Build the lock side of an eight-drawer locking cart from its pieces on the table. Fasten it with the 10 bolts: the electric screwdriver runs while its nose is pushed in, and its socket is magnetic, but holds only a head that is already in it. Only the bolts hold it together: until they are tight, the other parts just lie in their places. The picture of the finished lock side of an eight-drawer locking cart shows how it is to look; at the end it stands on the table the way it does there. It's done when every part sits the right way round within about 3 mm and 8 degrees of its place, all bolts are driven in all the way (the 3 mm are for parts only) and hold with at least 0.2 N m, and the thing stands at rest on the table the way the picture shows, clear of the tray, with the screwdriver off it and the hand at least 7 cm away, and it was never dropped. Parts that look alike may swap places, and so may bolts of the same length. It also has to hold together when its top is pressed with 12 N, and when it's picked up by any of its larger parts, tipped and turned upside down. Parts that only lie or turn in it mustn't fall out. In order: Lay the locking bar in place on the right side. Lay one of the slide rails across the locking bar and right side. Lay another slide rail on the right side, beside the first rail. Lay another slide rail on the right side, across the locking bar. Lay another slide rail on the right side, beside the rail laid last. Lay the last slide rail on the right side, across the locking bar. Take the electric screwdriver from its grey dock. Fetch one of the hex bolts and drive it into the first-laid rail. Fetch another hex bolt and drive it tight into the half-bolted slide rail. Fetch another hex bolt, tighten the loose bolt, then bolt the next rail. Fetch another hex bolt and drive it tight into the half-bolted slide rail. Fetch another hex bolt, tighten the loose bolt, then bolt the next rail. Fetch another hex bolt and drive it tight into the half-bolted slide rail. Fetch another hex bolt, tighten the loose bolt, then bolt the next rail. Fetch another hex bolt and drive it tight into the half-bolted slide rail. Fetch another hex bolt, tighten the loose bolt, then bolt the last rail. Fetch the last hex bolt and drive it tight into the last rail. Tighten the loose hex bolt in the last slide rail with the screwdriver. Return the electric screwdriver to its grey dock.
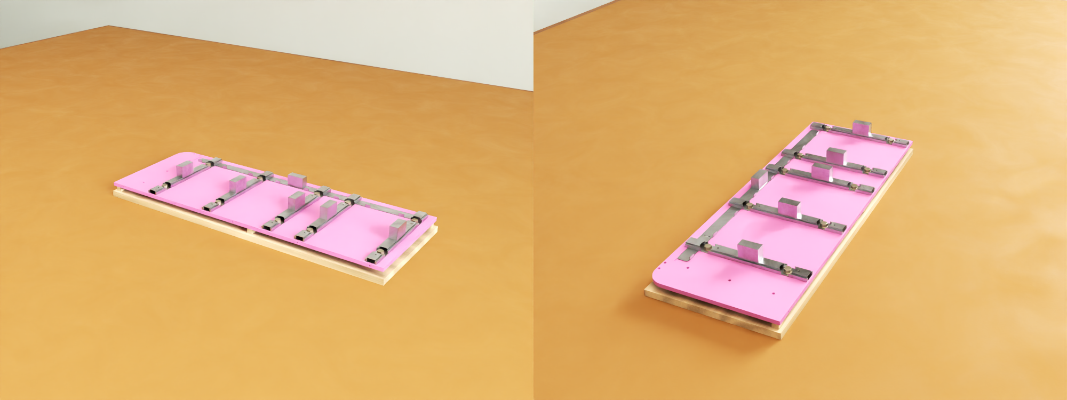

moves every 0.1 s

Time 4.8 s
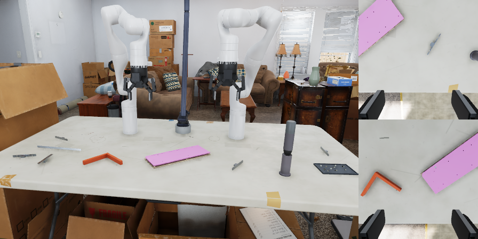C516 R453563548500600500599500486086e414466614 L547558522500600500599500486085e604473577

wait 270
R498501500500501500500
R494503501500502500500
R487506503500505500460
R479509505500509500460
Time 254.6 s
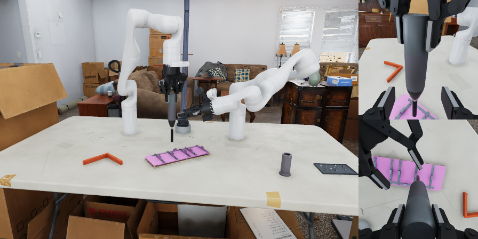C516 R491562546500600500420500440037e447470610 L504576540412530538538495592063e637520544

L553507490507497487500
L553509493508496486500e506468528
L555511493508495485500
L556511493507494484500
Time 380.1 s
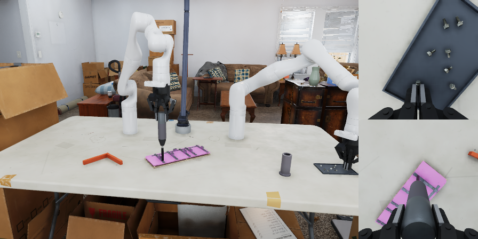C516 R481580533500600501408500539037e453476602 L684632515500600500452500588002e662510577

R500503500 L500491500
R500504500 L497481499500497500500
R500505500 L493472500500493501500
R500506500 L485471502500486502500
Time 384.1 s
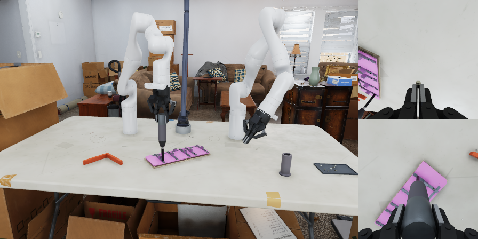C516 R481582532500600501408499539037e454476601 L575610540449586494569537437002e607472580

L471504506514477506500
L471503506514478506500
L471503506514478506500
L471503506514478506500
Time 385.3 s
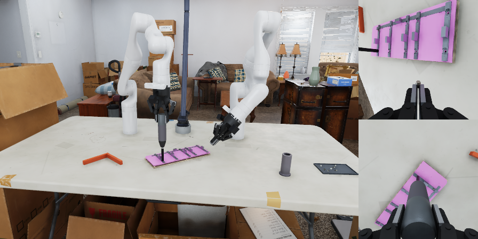C516 R481582532500600501408499539037e454476601 L539614547435576493566561543002e598478567

L471502507517480507500
L471502507518480507500
L471504506518481507500
L470504506518481507500
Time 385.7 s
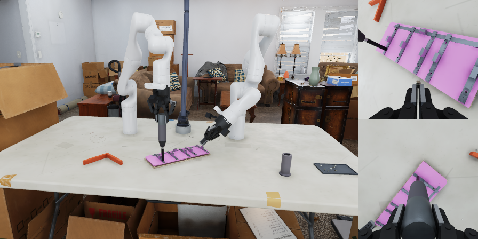C516 R481582532500600501408499539037e454476601 L525616550429570493540548578002e594482560

L471504506518481506500
L471503506519482507500
L471504506519482507500
L471506506519482507500
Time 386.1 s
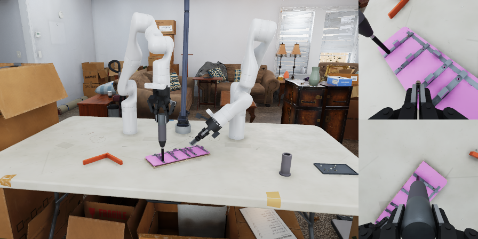C516 R481582532500600501408499539037e454476601 L513617553425566492513526596002e589488552

L470507506519483506500
L472509504516486506500
L474511503513489505500
L478514501508493503500
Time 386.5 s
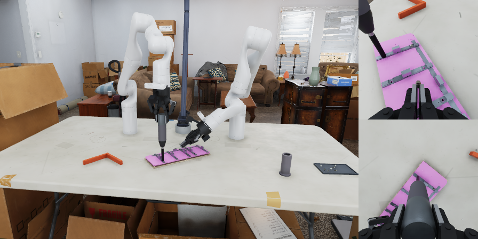C516 R481582532500600501408499539037e454476601 L502621555422562492492502600002e581497544

L482515499
L488514499
L494511499
L497509500
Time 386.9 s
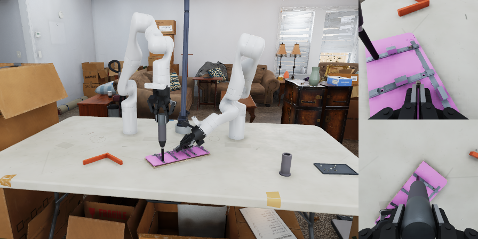C516 R481582532500600501408499539037e454476601 L496627555422561492489499599002e574504539

L499507499
L500505500
L500505500
hold
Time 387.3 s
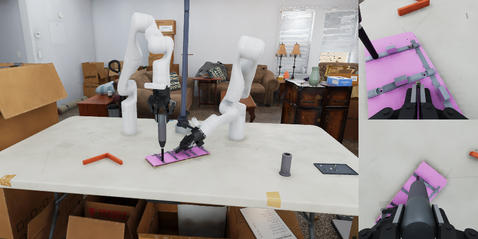C516 R481582532500600501408499539037e454476601 L496628554421561492489500599002e573506538

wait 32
R500504500
R500501500
R500497500
R500493500
R500489501
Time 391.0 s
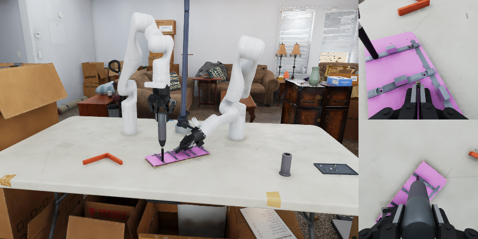C516 R481581532500600501408499539037e453476601 L496628554421561492489500599002e573506538

R498482504
R494477510
R487485522
R481494533
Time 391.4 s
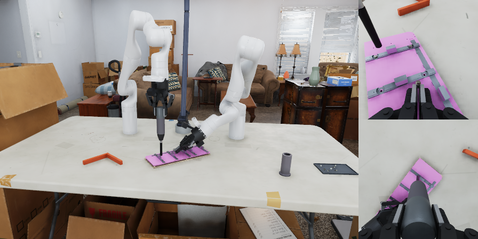C516 R478575537500600501408499539037e450473606 L496628554421561492489500599002e573506538

R481502533
R486506524
R492509514
R497507506
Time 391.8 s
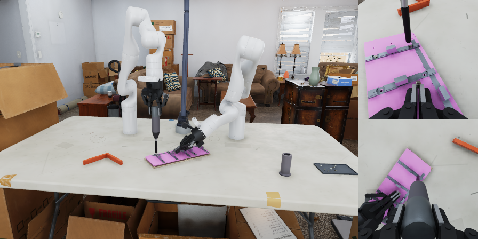C516 R472577547500600501408500539037e445468615 L496628554421561492489500599002e573506538

R499504501
hold
hold
hold
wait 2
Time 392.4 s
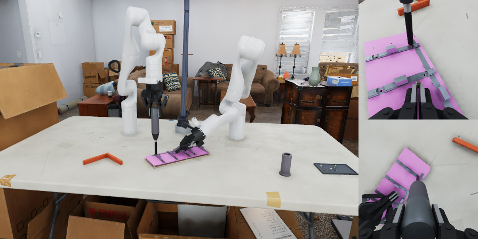C516 R472579548500600501408499539037e445468614 L496628554421561492489500599002e573506538

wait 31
R501499500
R501500500
R501501500
R501501500
R501501500
